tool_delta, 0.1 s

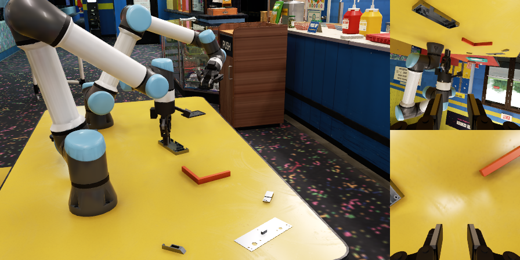R -124 505 1386, 0 100 1, -7 1 -100, 30. L 42 384 1814, -27 30 -92, 96 13 -24, 30. Camera 618, -1 32 95, 100 3 0

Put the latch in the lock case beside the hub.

R509551495499500504500 L500500500500500500500
